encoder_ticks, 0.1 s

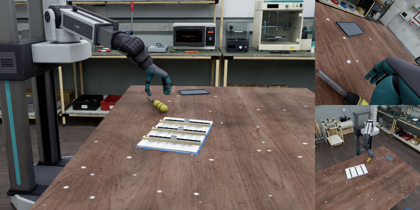R joints 40 78 83 38 -69 -81, 558 -286 826, 0 0 -100, 87 50 0, 59, tips 15 10 122, 21 84 123, 4 84 123, -13 86 120, -28 86 105. Torso joints 645. Base. Camera 720 -1755 1165, -11 96 -26, 99 11 0
2505,2934,83,2475,1267,1121,59,15,10,122,21,84,123,4,84,123,-13,86,120,-28,86,105,645,0,0,2048

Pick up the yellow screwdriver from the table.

2513,2939,104,2474,1260,1117,57,15,11,122,21,84,123,4,83,123,-13,84,120,-28,85,105,645,0,0,2048
